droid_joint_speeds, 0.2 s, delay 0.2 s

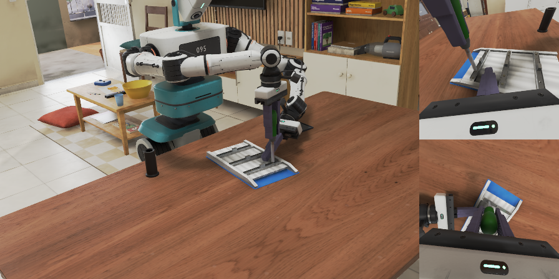R joints 95 9 -89 58 -87 94 -143, 571 -57 136, 1 0 -100, 21 -98 0, 35. L joints 59 34 -80 85 115 -30 121, 527 -47 29, 19 -86 -46, -98 -21 -1, 0. Torso joints 280. Base. Camera 1553 -1097 722, -73 57 -39, 64 77 -7

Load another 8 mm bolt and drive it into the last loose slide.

[0.01, 0.01, 0.01, 0.03, 0.00, 0.01, 0.02, 1.00, 0.10, 0.04, -0.03, 0.10, -0.04, 0.00, 0.15, 1.00, 0.000, 0.000, 0.000, 0.00]
